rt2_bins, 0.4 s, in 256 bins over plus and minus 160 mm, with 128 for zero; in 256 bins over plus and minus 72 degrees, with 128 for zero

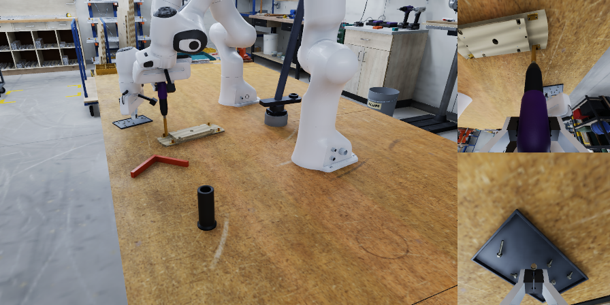R 571 -241 32, 0 0 -100, 44 90 0, 2. L 481 -5 208, 4 -42 -91, 100 8 0, 34. Camera 692 1173 509, -33 -84 -44, -93 37 0

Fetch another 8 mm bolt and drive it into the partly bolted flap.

0 128 128 130 128 128 128 255 128 128 128 128 128 128 255
